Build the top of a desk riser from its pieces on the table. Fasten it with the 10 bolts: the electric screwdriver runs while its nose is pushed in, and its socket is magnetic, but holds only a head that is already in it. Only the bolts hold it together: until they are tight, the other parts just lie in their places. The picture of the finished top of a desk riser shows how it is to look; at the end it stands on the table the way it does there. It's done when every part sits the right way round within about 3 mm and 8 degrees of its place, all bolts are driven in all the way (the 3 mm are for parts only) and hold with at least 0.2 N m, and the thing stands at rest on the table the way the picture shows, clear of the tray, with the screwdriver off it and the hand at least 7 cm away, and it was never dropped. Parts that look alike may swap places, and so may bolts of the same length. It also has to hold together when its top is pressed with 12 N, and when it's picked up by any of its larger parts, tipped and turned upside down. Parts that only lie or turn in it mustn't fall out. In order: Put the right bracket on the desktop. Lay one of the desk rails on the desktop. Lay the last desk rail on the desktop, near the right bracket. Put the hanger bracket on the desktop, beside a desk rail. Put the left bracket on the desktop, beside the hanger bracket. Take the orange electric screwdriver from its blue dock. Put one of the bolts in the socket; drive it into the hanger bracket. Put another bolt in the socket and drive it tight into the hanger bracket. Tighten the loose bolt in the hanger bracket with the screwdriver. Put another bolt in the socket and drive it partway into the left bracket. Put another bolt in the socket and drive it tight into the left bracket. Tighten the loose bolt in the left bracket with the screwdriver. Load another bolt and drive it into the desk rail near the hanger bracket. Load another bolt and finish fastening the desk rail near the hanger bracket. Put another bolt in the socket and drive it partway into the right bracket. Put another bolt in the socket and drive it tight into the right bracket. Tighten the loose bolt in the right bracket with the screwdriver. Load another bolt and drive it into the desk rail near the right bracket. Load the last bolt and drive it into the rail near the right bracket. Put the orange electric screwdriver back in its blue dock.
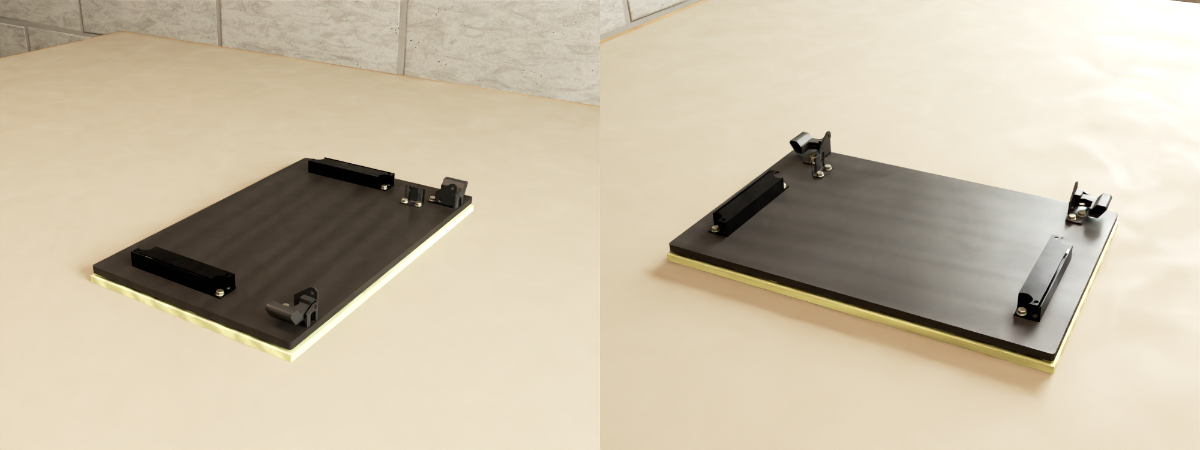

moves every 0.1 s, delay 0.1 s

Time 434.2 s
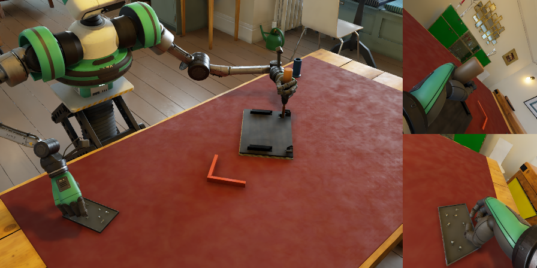C535 R415728476521597510540501408006t517532607i518562607m506544574r490541566l478539560e316660521 L579693601447498415415502553000t514454621i523456624m505454623r491466567l479465566e501696659

L499502489507500499500
L499504484511500499500
L499506482514500499500
L499507481514500498500
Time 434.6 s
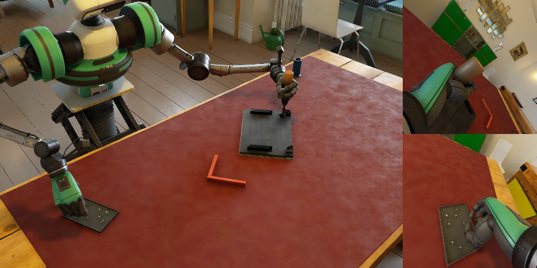C535 R415728476521597510540501408006t517532607i518562607m506544574r490541566l478539560e316660521 L579695596447509416415496553000t514454621i523456624m505454623r491466567l479465566e501696659

L498508481514500498500
L498509482514500498500t502481491e504495504
L498508484513500498500
L499507487511500498500
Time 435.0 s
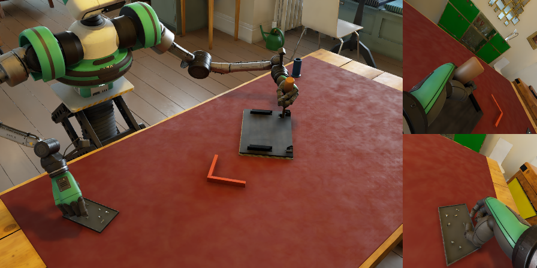C535 R415728476521597510540501408006t517532607i518562607m506544574r490541566l478539560e316660521 L578700589447527419415486551000t514454621i523456624m505454623r491466567l479465566e502695660

L499502492507500499500
L500495497
L500486500
L500478501
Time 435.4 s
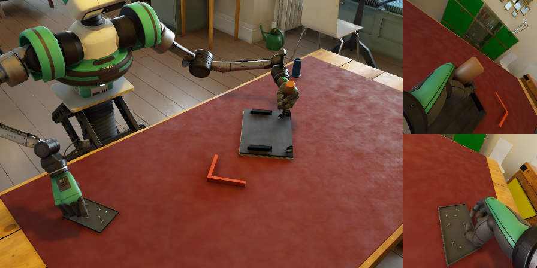C535 R415728476521597510540501408006t517532607i518562607m506544574r490541566l478539560e316660521 L578700586448534422415483550000t514454622i523456624m505454623r491466567l479465566e503693660

L500476501
L500479500
L500487500
hold
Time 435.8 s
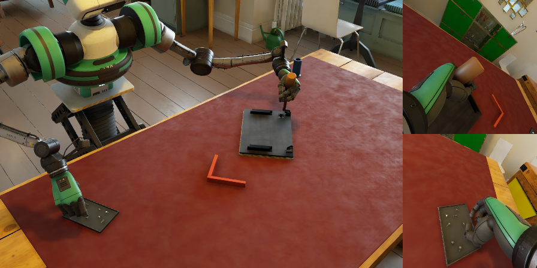C535 R415728476521597510540501408006t517532607i518562607m506544574r490541566l478539560e316660521 L578692586448534422415483550000t514454622i523456624m505454623r491466567l479465566e504691661

hold
hold
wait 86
R500504500500499500500
R500511500500496500500
